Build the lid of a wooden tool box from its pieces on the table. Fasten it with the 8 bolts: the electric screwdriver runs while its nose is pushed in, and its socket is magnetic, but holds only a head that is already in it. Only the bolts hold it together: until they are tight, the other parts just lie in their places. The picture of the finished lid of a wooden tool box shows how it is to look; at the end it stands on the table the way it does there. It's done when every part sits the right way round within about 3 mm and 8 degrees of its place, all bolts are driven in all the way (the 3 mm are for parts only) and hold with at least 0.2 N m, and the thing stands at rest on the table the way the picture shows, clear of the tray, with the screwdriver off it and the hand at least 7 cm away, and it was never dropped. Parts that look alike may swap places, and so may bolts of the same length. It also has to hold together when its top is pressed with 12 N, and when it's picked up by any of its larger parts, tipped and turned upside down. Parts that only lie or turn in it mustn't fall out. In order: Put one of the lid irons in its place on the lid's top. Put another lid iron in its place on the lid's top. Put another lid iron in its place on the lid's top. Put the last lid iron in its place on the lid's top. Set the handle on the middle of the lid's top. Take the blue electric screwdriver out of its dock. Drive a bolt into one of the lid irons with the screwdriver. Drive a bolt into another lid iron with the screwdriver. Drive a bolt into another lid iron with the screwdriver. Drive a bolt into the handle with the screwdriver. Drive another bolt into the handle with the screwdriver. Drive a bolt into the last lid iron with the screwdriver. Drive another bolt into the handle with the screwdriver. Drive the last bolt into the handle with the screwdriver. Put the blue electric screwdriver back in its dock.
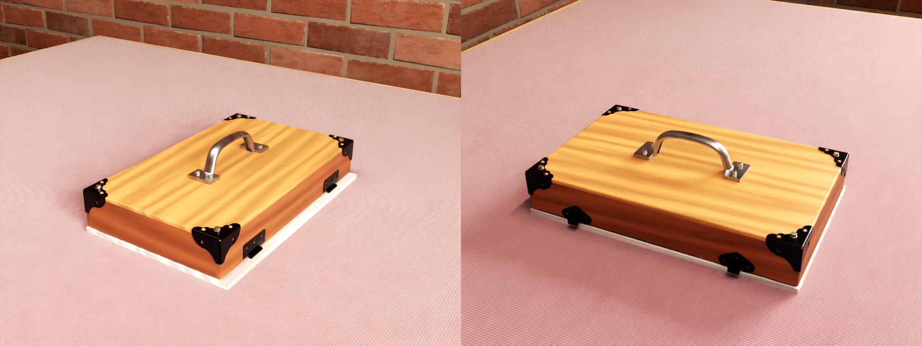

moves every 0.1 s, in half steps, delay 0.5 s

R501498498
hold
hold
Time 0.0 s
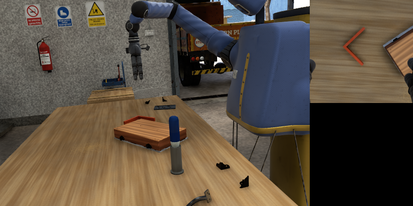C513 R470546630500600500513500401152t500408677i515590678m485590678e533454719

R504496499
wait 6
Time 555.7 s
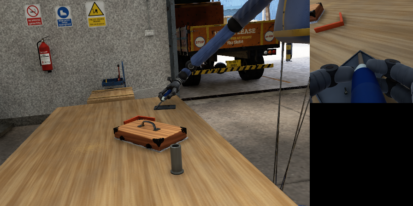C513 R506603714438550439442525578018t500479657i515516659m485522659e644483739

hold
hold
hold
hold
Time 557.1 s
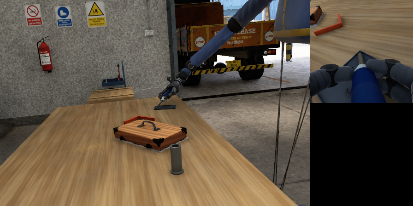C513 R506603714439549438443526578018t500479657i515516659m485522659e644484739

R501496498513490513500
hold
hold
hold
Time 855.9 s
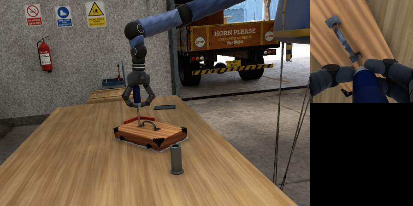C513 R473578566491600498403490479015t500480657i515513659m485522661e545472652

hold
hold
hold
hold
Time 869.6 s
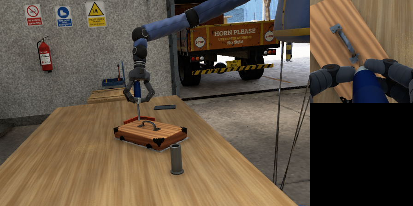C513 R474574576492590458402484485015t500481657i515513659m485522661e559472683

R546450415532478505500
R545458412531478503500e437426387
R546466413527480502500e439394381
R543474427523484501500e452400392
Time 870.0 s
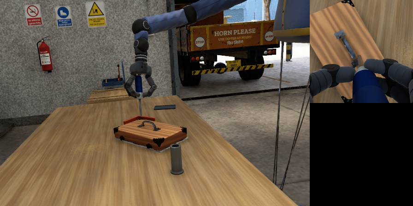C513 R477566570492593465404483478015t500481657i515513659m485522661e555465679

R536480442516488500500e470438415
R528490463510494498500e485472442
R515488478504498499500e492476465
R510498489
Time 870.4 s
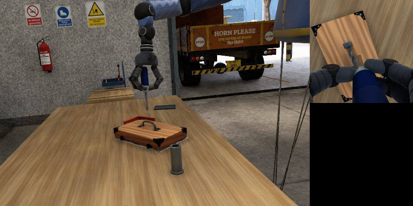C513 R486556553492598483409486460015t500481657i515513659m485522661e543452661

hold
hold
hold
R503496495
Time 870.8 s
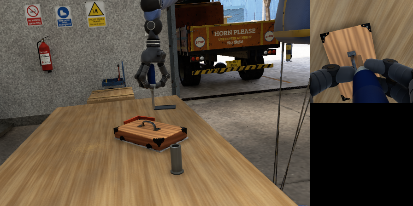C513 R494552541492600495414490451015t500481657i515513659m485522661e536437643

B500500505
B500500517
B500500534
B500499549
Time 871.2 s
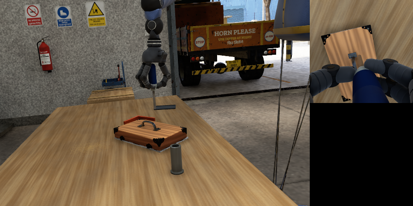C513 R495552540492600495414491450015t500481657i515513659m485522661e536436641

B499499559
B499500566
B500500567
B500499563
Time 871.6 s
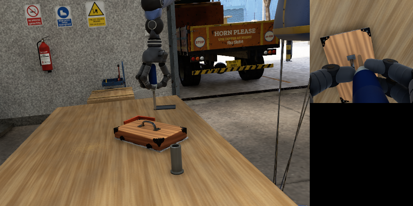C513 R495552536493600495415491448015t500481657i515513659m485522661e534436638

B499499554
B499500542
B500500525
hold
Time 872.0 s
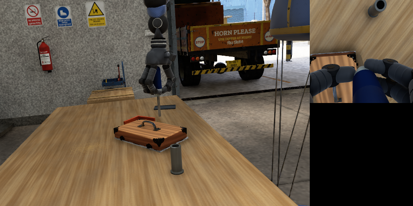C513 R501552505494600494425491435015t500481657i515513659m485522661e522436611

hold
hold
hold
hold
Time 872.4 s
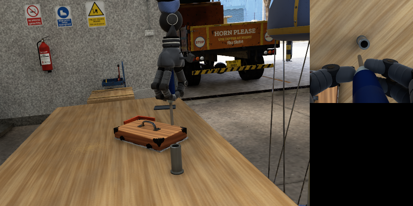C513 R511552476495600493436491424015t500481657i515513659m485522661e514436585

hold
hold
hold
hold
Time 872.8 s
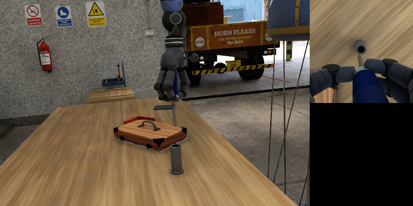C513 R512552474495600493438491422015t500481657i515513659m485522661e514436582

hold
hold
R500500502500498500500
R496506507500496500500
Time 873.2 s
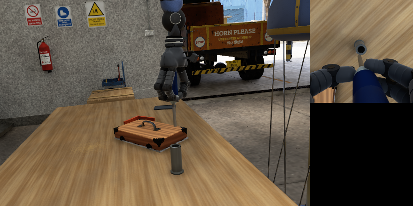C513 R512552473495600493437491422015t500481657i515513659m485522661e514436582

R491516514500494500500
R490524519500492500500
R490528519500492502500
R493524512500492502500
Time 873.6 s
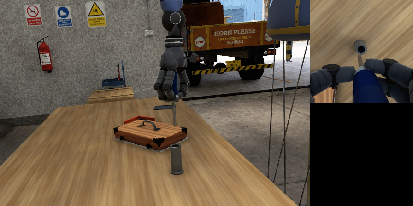C513 R512552474495600493438491422015t500481657i515513659m485522661e514436583

R497514505
hold
R502496500
R504496499
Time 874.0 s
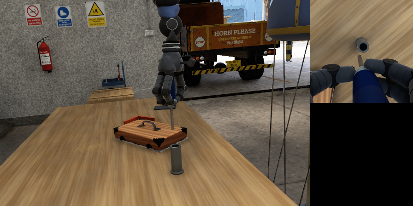C513 R510557477495600492441491419015t500481657i515513659m485522661e513438585

hold
hold
hold
hold
hold
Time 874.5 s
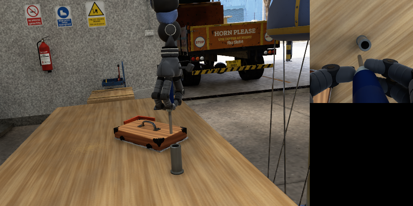C513 R508560478495600492444491418015t500481657i515513659m485522661e513440587

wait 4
R504500493
R507506486
R511514475
R514518470
R514520472e507516470
R511522477
R507522486
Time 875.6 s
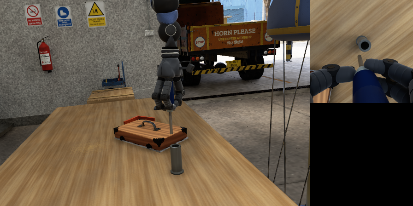C513 R509561478495600492444491418015t500481657i515513659m485522661e513440586

R505524495
R501524498
R502528500
R504532499e504522493
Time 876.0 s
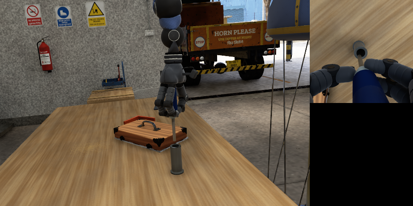C513 R511566472495600493444491418015t500481657i515513659m485522661e515443580

R504534499
R503532497
R504532499
R502534501
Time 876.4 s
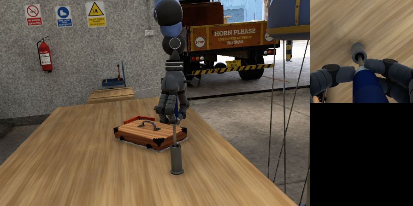C513 R511572471495600493444491418015t500481657i515513659m485522661e516447578

R500534500e504522493
R502526500
R503516497
R504504499
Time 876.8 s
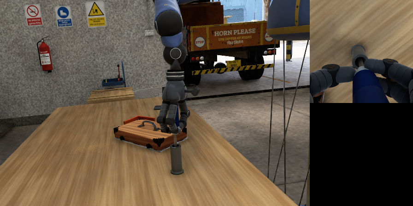C513 R511580471495600493444491418015t500481657i515513659m485522661e517452577

R504500499
hold
hold
hold
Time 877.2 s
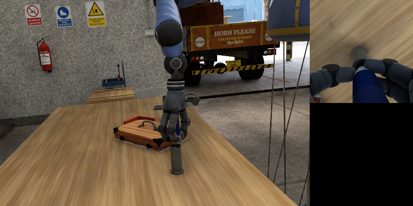C513 R511587471495600493444491418015t500481657i515513659m485522661e518457576

hold
R502500500
R502504500
R503506497
R501506498
R502506500
R502506500
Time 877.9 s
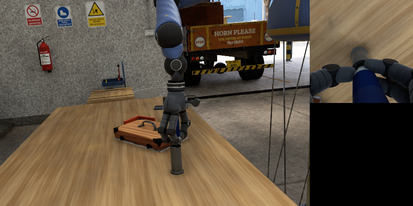C513 R511588471495600492444491418015t500481657i515513659m485522661e518457576

R501506498
R501506498
R502496500
hold
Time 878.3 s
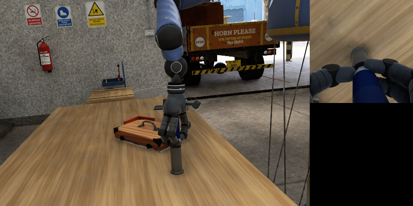C513 R511590471495600493444491418015t500481657i515513659m485522661e518459575

R501496498
R503496497
hold
hold
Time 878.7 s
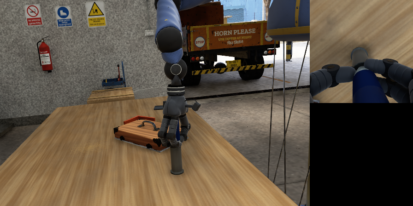C513 R511592471495600493444491418015t500481657i515513659m485522661e519460575

hold
hold
hold
Rt500508496i500496498m500489495
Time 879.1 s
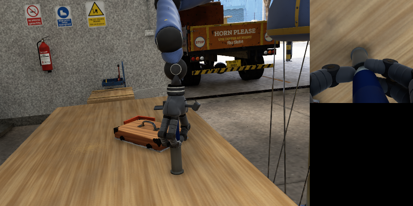C513 R511591471495600493444491418015t500481657i515513659m485522661e519460575

Rt500501500i500499500m500499500
Rt500499500i500501500m500501500
Rt500497500i500503500m500502500
Rt500496499i500504499m500503499
hold
Ri500502499
hold
Rt500497501i500509500m500503499
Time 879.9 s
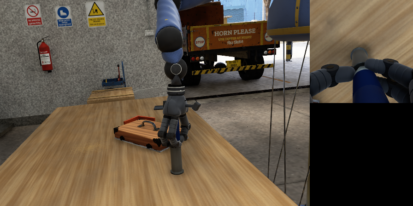C513 R511591471495600492444491418018t500479658i515514660m485524662e519460575

Ri500510500
Ri500510500m500502499
Ri500503501m500498500
Rt500494501i500505501m500503500
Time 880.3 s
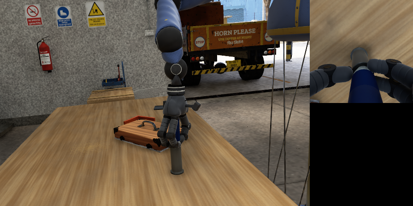C513 R511591471495600492444491418024t500476657i515518659m485527661e519460575

Rm500502500
Rm500503500
hold
hold
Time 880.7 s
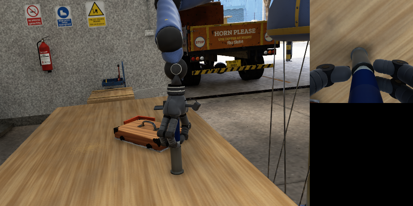C513 R511591471495600492444491418033t500473658i515528659m485530660e519460575

hold
Rt500497500i500502500m500502500
R502496500
R502488500t500497500i500503500m500503500
R502478500
R501466498t500496505i500506507m500506507
